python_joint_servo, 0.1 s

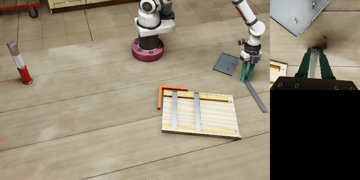R joints -56 56 82 -33 44 67, 327 391 774, 26 -2 -97, 9 100 0, 22. Camera 1045 -352 1668, -65 18 -74, 26 97 0
arm.servo_j([-0.981, 0.972, 1.424, -0.576, 0.763, 1.169])
arm.gripper.move(0.022)

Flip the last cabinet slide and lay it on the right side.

arm.servo_j([-0.974, 0.953, 1.415, -0.543, 0.793, 1.115])
arm.gripper.move(0.019)
